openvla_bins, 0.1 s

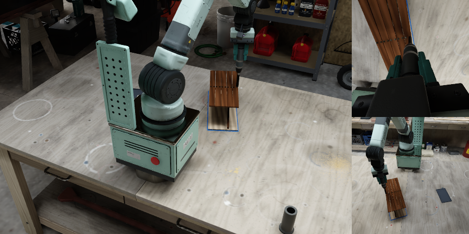R 274 -259 1600, 2 81 59, 100 4 -8, 31. Camera 1003, -1 -81 -58

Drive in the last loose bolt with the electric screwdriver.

128 128 128 128 128 128 57
